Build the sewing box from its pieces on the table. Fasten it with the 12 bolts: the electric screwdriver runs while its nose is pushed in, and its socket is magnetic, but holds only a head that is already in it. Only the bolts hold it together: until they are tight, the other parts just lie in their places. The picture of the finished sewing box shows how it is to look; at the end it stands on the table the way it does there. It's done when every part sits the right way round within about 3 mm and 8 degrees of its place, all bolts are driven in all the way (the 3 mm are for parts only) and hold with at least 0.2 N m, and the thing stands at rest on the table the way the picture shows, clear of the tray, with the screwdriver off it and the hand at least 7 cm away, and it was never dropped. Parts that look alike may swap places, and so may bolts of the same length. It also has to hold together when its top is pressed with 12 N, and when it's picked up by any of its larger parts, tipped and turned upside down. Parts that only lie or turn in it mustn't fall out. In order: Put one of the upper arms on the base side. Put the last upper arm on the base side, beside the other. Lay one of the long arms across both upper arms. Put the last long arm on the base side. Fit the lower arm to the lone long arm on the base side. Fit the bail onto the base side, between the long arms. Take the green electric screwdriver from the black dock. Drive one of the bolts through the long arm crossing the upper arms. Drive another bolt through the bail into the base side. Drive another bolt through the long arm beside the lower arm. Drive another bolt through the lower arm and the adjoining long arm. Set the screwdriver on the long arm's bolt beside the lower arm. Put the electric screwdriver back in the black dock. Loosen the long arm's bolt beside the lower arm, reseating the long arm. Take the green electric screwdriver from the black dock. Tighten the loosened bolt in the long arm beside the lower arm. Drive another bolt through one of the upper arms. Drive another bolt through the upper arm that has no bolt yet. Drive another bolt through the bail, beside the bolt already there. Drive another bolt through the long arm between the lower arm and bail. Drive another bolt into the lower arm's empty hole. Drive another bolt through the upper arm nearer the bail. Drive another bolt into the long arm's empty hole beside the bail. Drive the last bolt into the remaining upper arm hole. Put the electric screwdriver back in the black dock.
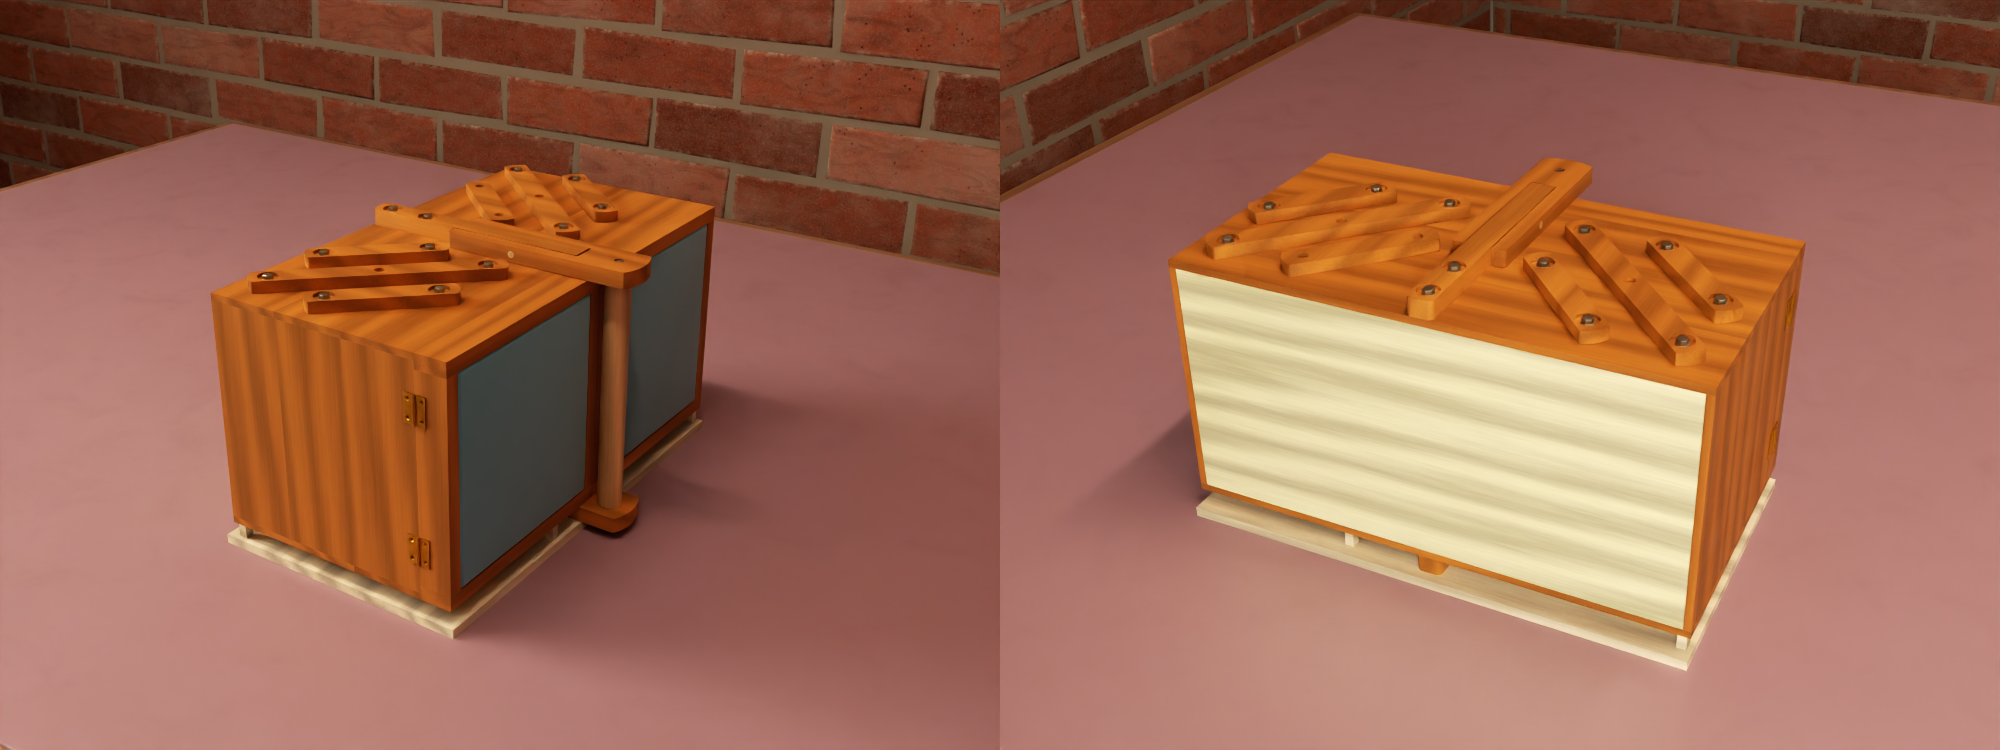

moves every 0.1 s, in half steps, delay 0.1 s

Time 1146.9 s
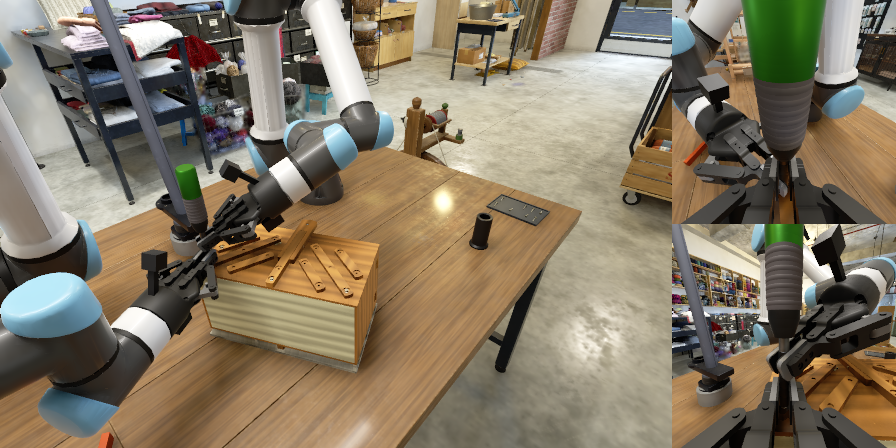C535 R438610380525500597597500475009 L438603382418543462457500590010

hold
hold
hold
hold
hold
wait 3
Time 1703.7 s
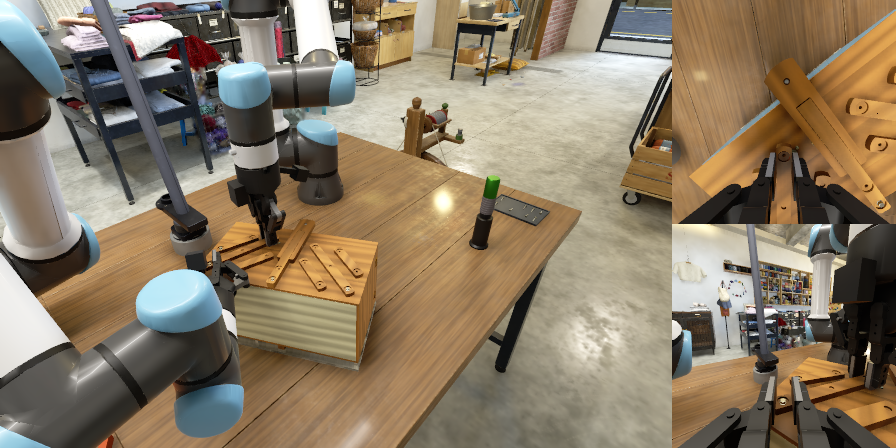C535 R438611379471502596596500529016 L462613398500600500559499419015

hold
hold
hold
hold
hold
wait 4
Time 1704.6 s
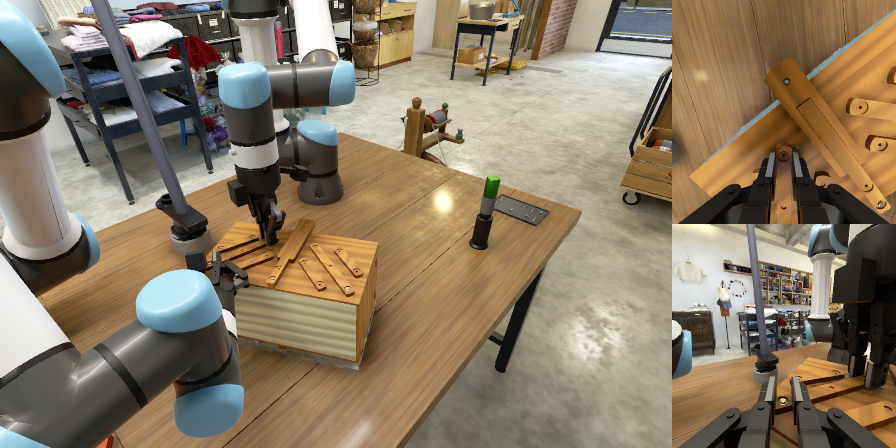C535 R438611379471502596596500529016 L462613398500600500559499419015

hold
L500500500501500501500
L501500499501502501500
L501500499500504500500
L503500497500504500500
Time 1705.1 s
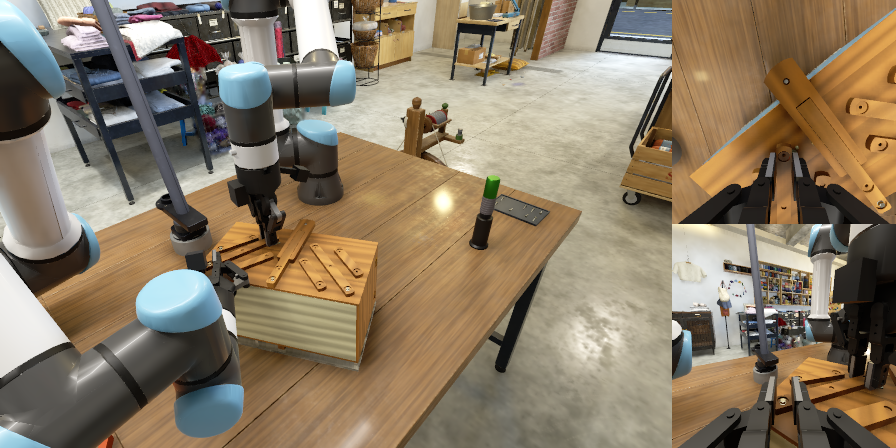C535 R438611379471502596596500529016 L462613398500600500559500419015

L504500496500504500500
L503500494500504500500
L503500494500504500500
hold
L502500496500502500500
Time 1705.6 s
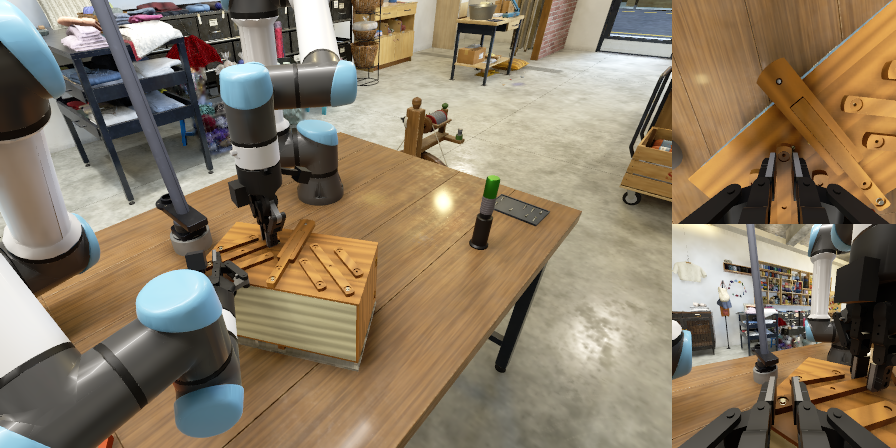C535 R438611379471502596596500529016 L463613397500600500556500417015

hold
hold
hold
hold
hold
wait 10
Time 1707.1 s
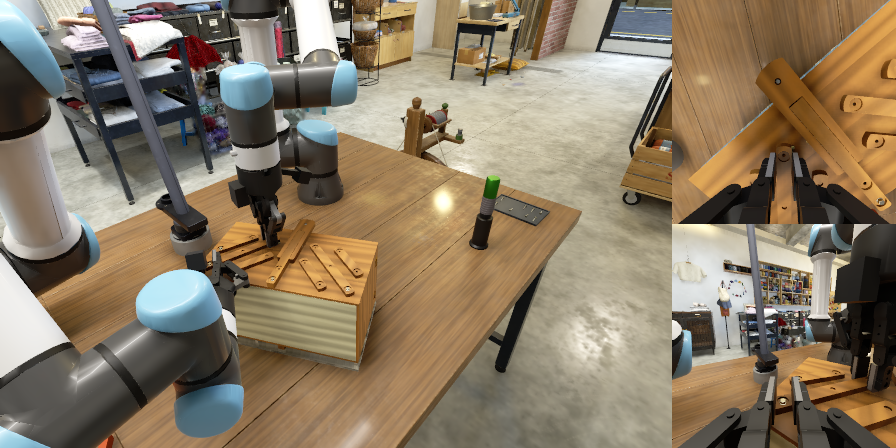C535 R438611379471502596596500529016 L463613397500600501555501417015

hold
hold
hold
hold
hold
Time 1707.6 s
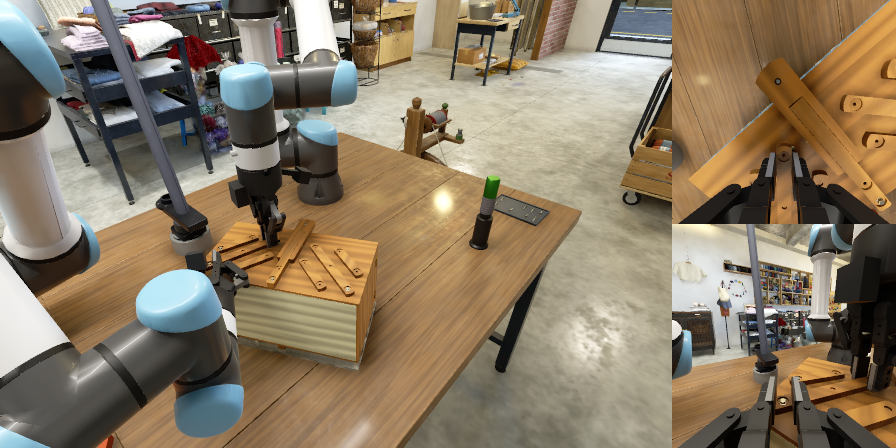C535 R438611379471502596596500529016 L463613397500600501555501417015

hold
hold
hold
hold
hold
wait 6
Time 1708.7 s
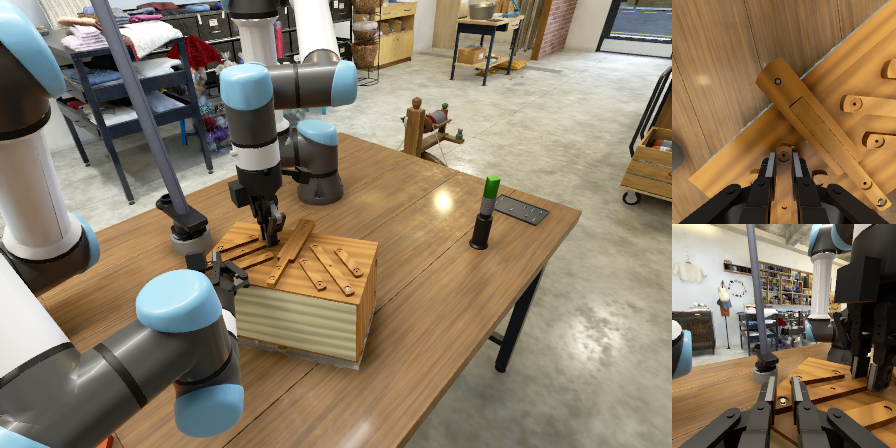C535 R438611379471502596596500529016 L463613397500600501555501417015

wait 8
L503496497
hold
L501494499
L501492499
hold
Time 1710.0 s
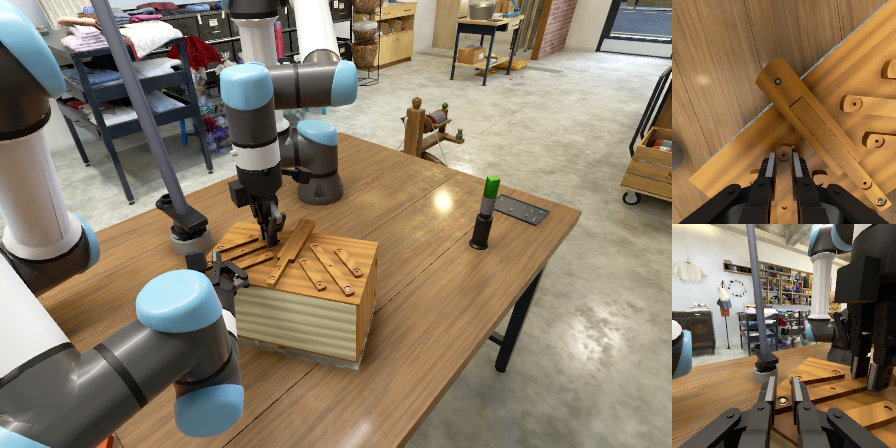C535 R438611379471502596596500529016 L463613397500600500555501417015

hold
hold
hold
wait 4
L501492499500498500500
L500494500
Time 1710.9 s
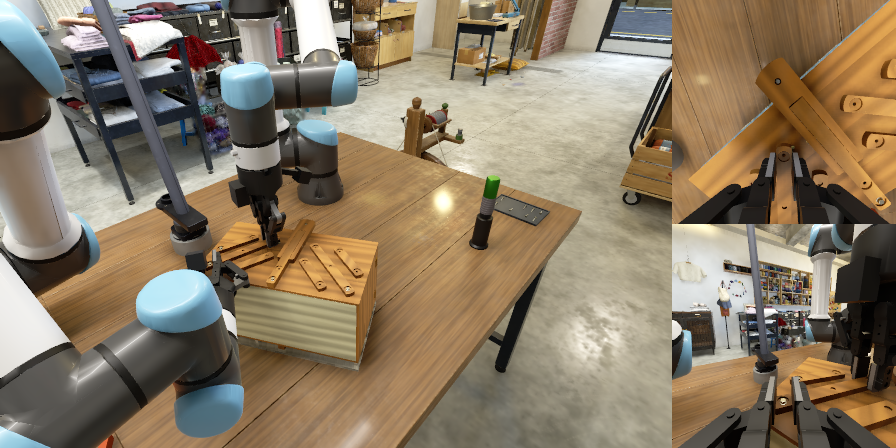C535 R438611379471502596596500529016 L463613397499600500555500417015

L499494501499498499500
L497494503499496499500
L497494503500496500500
L497494503500496500500
L497494503500494500500
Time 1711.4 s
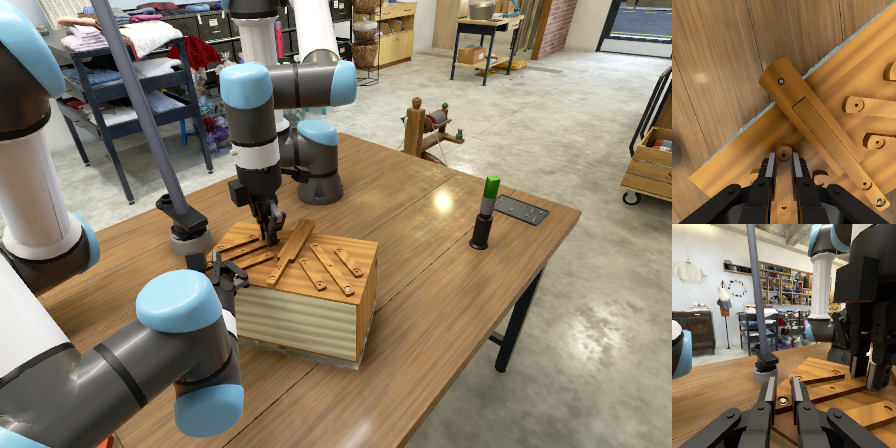C535 R438611379471502596596500529016 L463613397500600500557500418015

L497494503
L497494503500496500500
hold
hold
hold
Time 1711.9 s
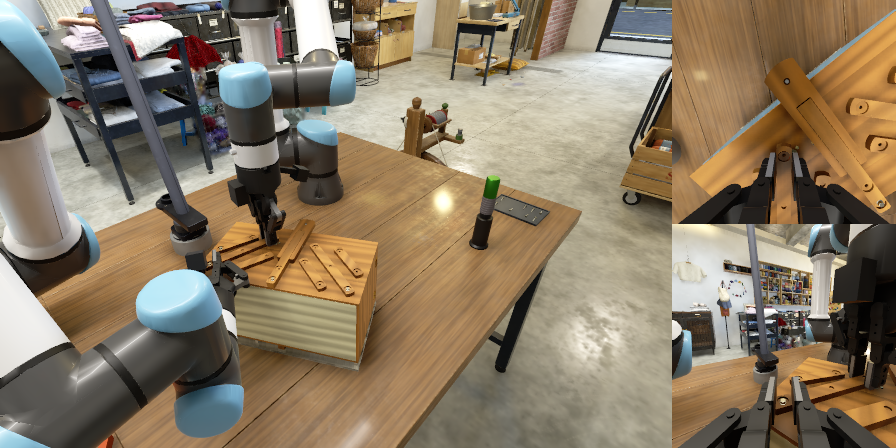C535 R438611379471502596596500529016 L462613398500600499559500419015

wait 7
L499494501
hold
hold
hold
hold
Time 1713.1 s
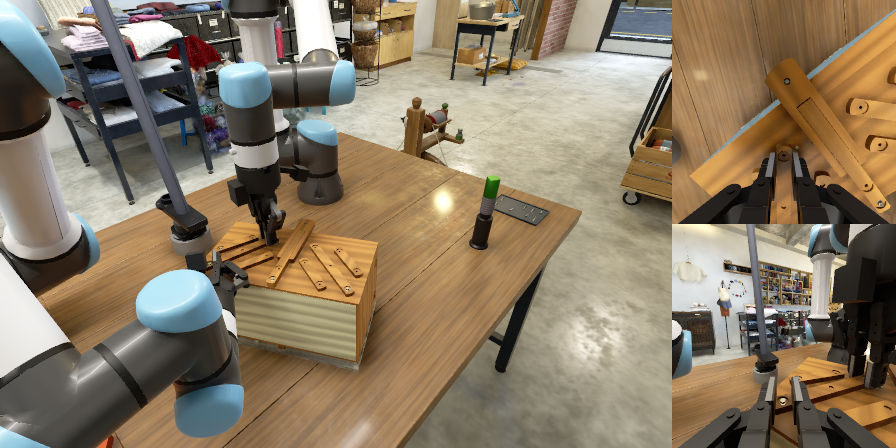C535 R438611379471502596596500529016 L462613398500600499559500419015

hold
hold
hold
hold
hold
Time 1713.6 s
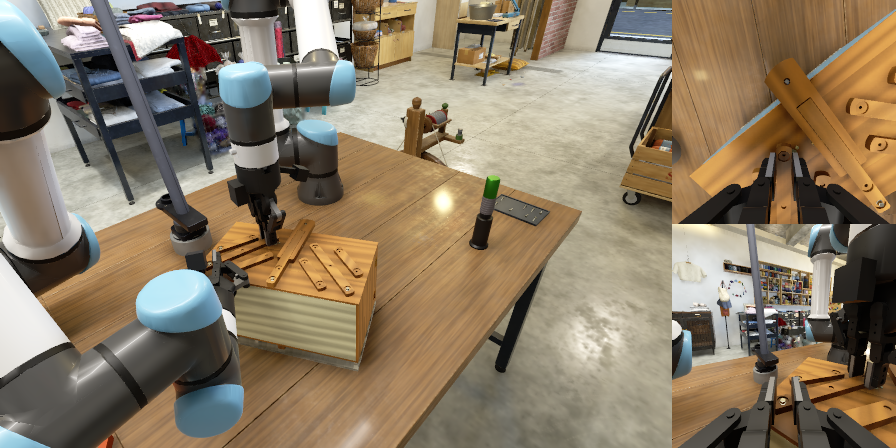C535 R438611379471502596596500529016 L462613398500600499559500419015

hold
hold
hold
hold
hold
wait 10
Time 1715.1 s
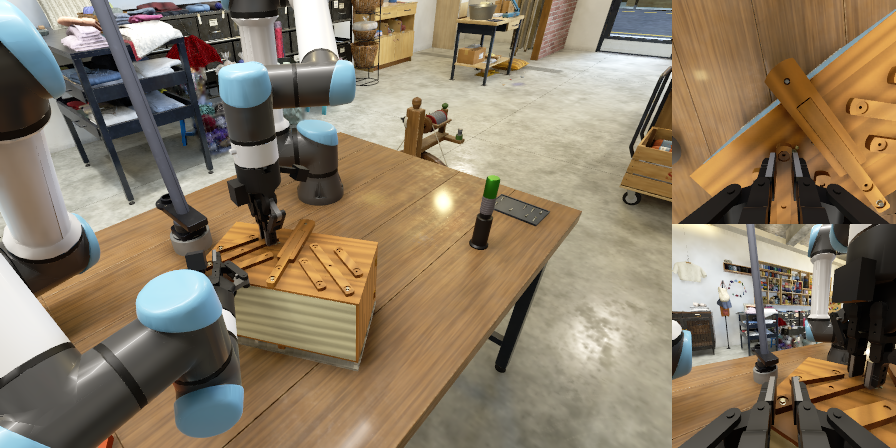C535 R438611379471502596596500529016 L462613398500600499559499419015

hold
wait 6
L500496500503500500500
L501496499503502500500
L502498496500504500500
hold
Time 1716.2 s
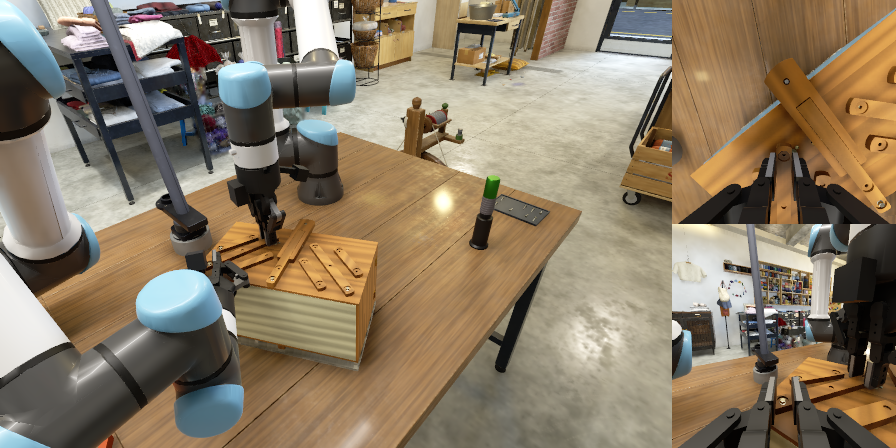C535 R438611379471502596596500529016 L462613398500600500559500419015

L503498497500502500500
L502500496500504500500
L502500496500504500500
L503500497
L503500497500502500500
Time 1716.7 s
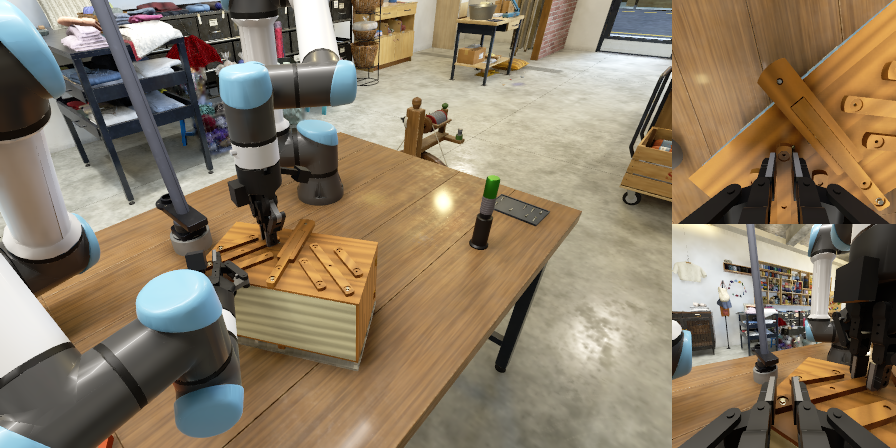C535 R438611379471502596596500529016 L463613397500600500556500417015

L503500497500502500500
hold
hold
hold
hold
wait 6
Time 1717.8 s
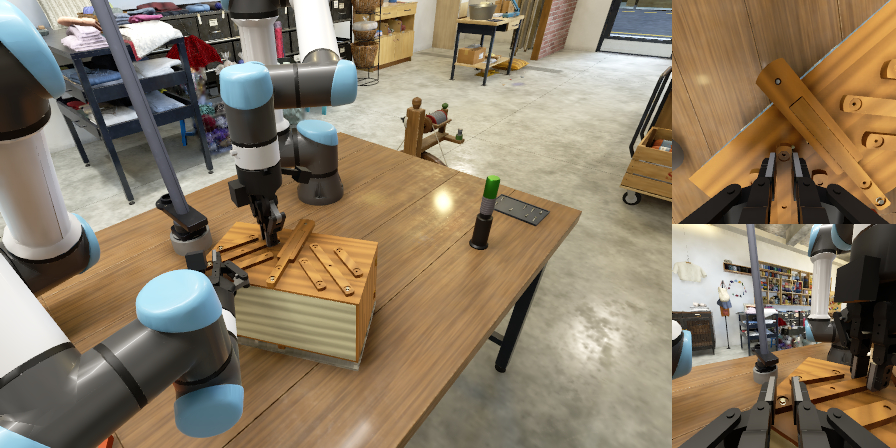C535 R438611379471502596596500529016 L463613397500600500555501417015

hold
hold
hold
hold
hold
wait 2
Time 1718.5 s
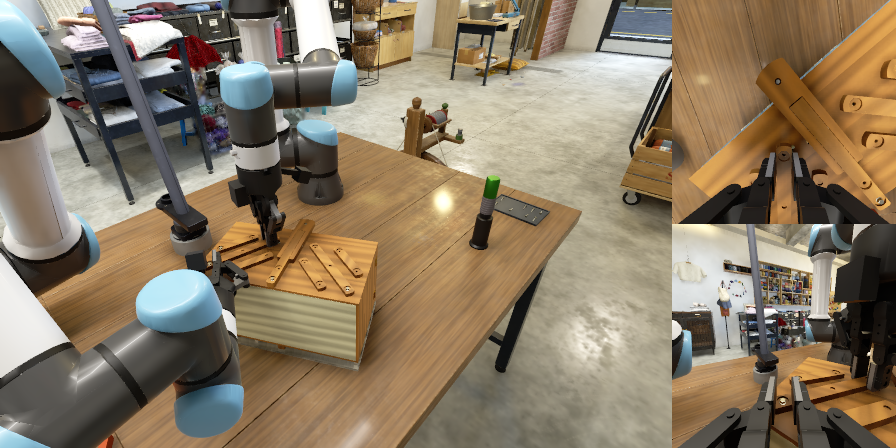C535 R438611379471502596596500529016 L463613397500600500555501417015

hold
hold
hold
hold
hold
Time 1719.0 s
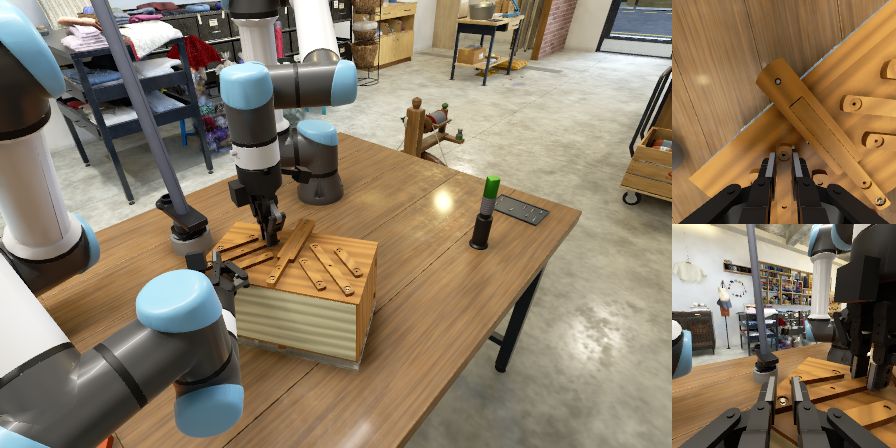C535 R438611379471502596596500529016 L463613397500600500555501417015

hold
hold
hold
hold
hold
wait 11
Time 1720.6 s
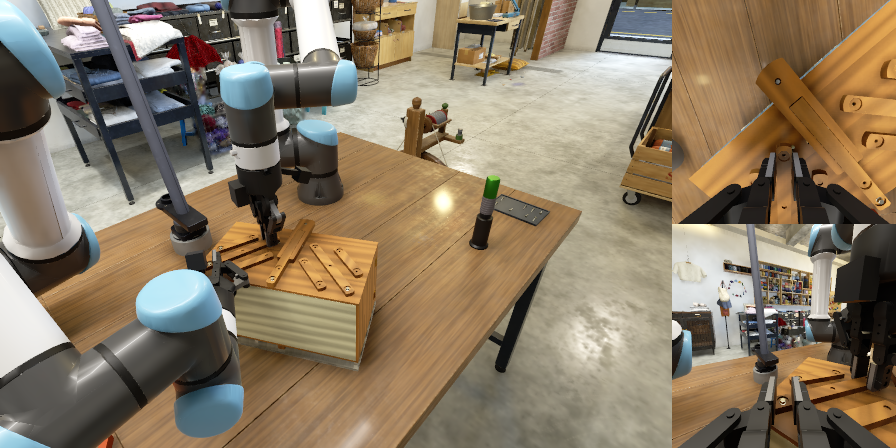C535 R438611379471502596596500529016 L463613397500600501555501417015

hold
hold
hold
hold
hold
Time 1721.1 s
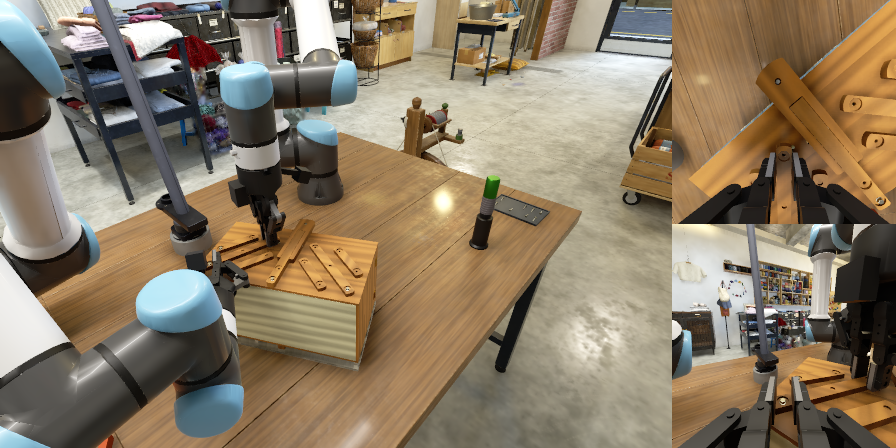C535 R438611379471502596596500529016 L463613397500600500555501417015

hold
hold
hold
hold
hold
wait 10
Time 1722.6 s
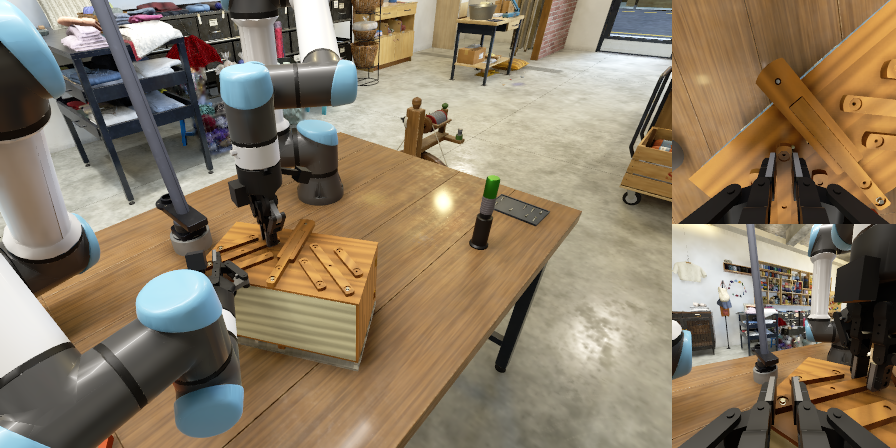C535 R438611379471502596596500529016 L463613397500600500555501417015

hold
hold
hold
hold
hold
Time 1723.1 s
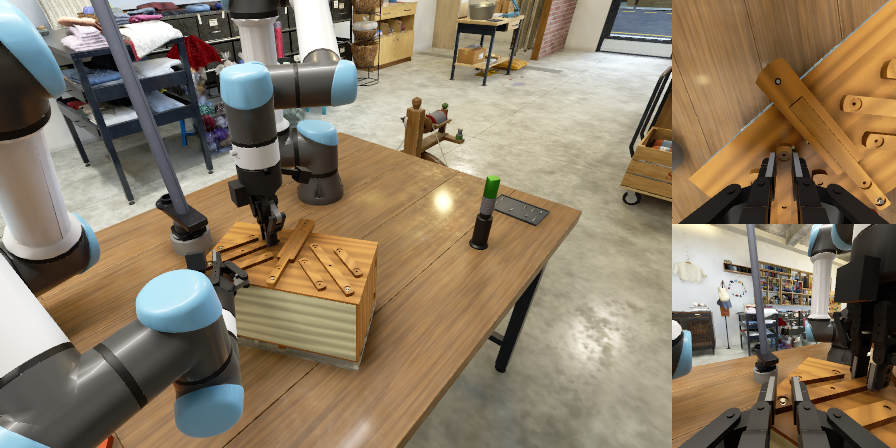C535 R438611379471502596596500529016 L463613397500600500555501417015

hold
hold
hold
hold
hold
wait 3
